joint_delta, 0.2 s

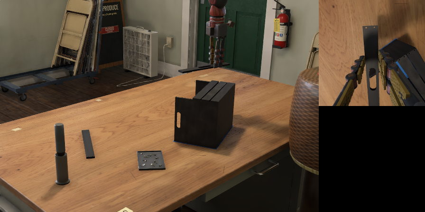R joints -4 10 50 76 -1 45 -74, 608 34 266, 0 -1 -100, -98 20 0, 30. Torso joints 339. Base. Camera -640 1611 778, 67 -66 -34, -70 -72 1

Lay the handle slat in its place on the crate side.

R445504500502501492434490
